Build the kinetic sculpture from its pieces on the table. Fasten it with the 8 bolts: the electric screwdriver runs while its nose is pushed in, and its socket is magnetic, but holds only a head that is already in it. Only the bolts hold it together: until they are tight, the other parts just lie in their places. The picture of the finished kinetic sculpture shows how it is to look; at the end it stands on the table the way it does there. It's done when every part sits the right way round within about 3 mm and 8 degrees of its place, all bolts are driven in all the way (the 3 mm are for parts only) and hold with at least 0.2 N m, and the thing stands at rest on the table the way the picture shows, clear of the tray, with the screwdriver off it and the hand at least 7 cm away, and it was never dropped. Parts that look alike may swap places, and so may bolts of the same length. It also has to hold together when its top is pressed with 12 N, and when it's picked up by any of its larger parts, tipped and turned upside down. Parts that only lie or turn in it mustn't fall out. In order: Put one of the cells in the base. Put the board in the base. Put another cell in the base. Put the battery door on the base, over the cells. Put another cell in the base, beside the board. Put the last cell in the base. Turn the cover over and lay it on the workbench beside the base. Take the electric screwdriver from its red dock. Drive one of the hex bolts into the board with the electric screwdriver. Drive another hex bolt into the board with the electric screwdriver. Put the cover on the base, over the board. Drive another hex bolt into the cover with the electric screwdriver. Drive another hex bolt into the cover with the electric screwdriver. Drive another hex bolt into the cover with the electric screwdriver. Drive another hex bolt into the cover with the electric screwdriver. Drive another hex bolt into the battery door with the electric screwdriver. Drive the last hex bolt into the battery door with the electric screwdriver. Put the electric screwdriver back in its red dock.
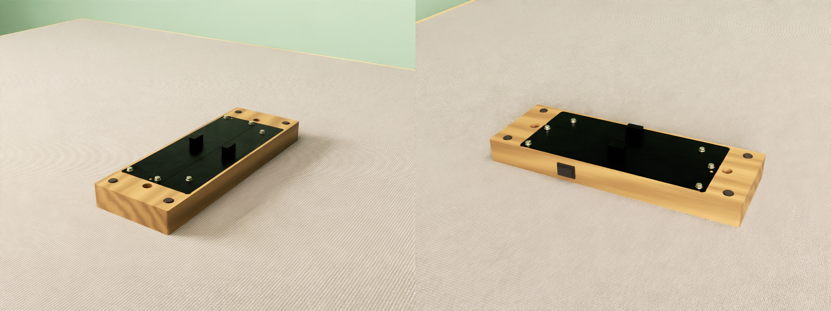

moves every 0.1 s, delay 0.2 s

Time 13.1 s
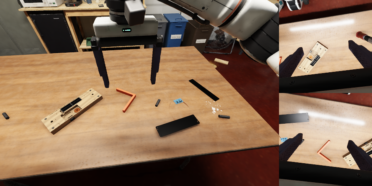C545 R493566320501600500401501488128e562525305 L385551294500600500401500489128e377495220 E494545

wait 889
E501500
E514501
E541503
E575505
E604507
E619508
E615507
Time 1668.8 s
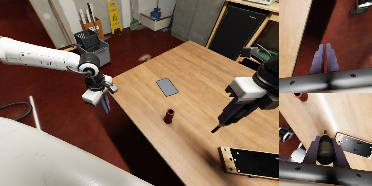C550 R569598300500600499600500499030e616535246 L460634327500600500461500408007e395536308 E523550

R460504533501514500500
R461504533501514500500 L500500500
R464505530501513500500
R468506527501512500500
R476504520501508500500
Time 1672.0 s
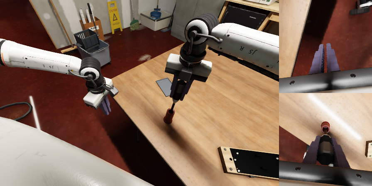C550 R538606326500600500593500462030e587538270 L460635327500600500461500408007e394536308 E523550

R501530500
R501531500
R500529500
R499524500
R499518500
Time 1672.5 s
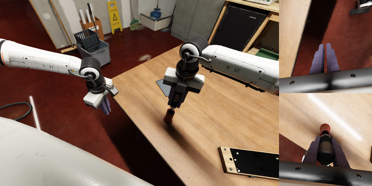C550 R539622326500600500593500462030e587546270 L460635327500600500461500408007e394536308 E523550

R499512501
R500509501
R500508500500500500526
R500505500
hold
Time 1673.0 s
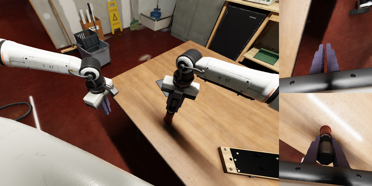C550 R539629327500600500593500462030e586550270 L460635327500600500461500408007e394537308 E523550

hold
hold
hold
hold
hold
hold
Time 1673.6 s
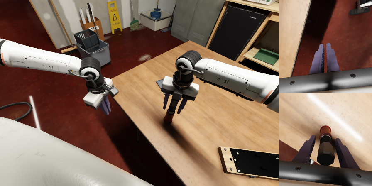C550 R539630327500600500593500462056e585550270 L460635327500600500461500408007e394537308 E523550

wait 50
R501495500
R501487501
R500473501
R500459499
R501452500
R501453501
R500461501
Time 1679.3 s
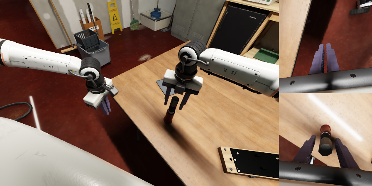C550 R539616327500600500593500462056e587541270 L460635327500600500461500408007e394536308 E523550

R500473500
R499485499
R500494500
R500499500
hold
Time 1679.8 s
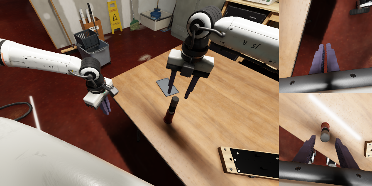C550 R539600327500600500593500462056e587535270 L460635327500600500461500408007e394537308 E523550

hold
hold
hold
hold
hold
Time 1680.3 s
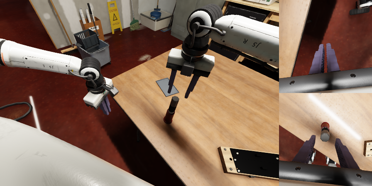C550 R539600327500600500593500462056e587535270 L460635327500600500461500408007e394536308 E523550

hold
hold
hold
hold
hold
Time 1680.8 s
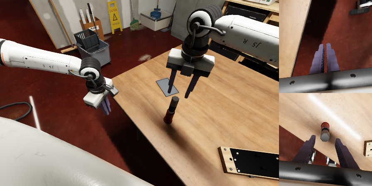C550 R539600327500600500593500462056e587535270 L460635327500600500461500408007e394536308 E523550

done
